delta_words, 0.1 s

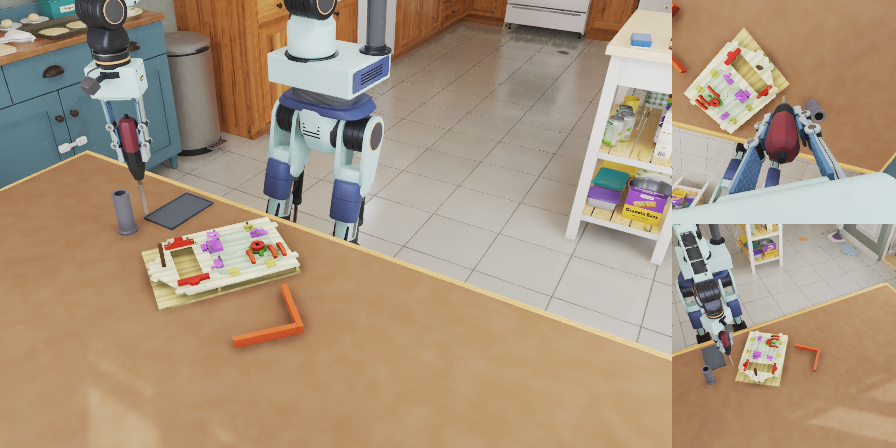R -416 524 1091, 2 100 1, -100 2 0, 34. Base. Camera 773, 0 54 84, 100 0 0

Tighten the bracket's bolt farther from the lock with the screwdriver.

R right 26 down 19 near 26 cw 5 close 34 B500500500
